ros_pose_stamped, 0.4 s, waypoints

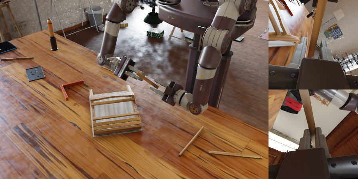R 483 -14 241, 1 100 1, -71 0 71, 13. L 406 10 165, 1 -100 0, -71 0 71, 30. Base. Camera 1187 579 825, -61 -54 -58, -67 74 0
right_pose: {position: {x: 0.4825, y: -0.0137, z: 0.2413}, orientation: {x: -0.266, y: 0.652, z: 0.655, w: 0.274}}
right_gripper: {position: 0.0130}
left_pose: {position: {x: 0.4058, y: 0.0102, z: 0.1650}, orientation: {x: 0.654, y: -0.267, z: 0.273, w: 0.653}}
left_gripper: {position: 0.0298}
base: {forward: 0.0000, left: 0.0000, turn_left: 0.000}

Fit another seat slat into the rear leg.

right_pose: {position: {x: 0.4825, y: -0.0135, z: 0.2413}, orientation: {x: -0.266, y: 0.653, z: 0.655, w: 0.274}}
right_gripper: {position: 0.0000}
left_pose: {position: {x: 0.4061, y: 0.0103, z: 0.1647}, orientation: {x: 0.651, y: -0.268, z: 0.276, w: 0.655}}
left_gripper: {position: 0.0000}
base: {forward: 0.0001, left: -0.0001, turn_left: 0.000}
